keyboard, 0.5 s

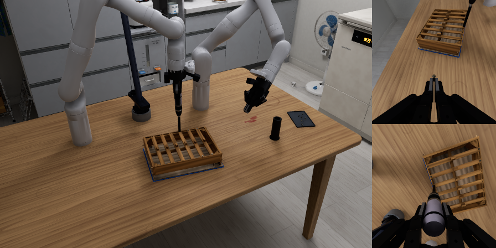R -43 711 1292, 2 100 0, -3 0 -100, 31. L 277 794 1350, -52 71 -48, -58 11 81, 2. Camera 955, -1 55 84, 100 1 0

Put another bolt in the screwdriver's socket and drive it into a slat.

R> f1 x10 L> a23 f9 s15 k2 e1 l1 x2
